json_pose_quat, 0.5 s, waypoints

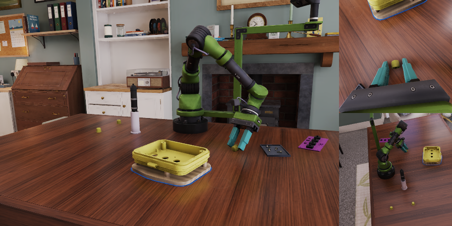R 241 257 23, 52 -28 -81, -47 -88 0, 38. Camera 1210 401 343, -90 -38 -20, -38 92 -2
{"arm": {"position": [0.241, 0.257, 0.023], "rotation": [0.075, 0.922, -0.231, 0.302], "gripper": 0.038}}

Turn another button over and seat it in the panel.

{"arm": {"position": [0.235, 0.259, 0.020], "rotation": [0.123, 0.832, -0.207, 0.499]}}
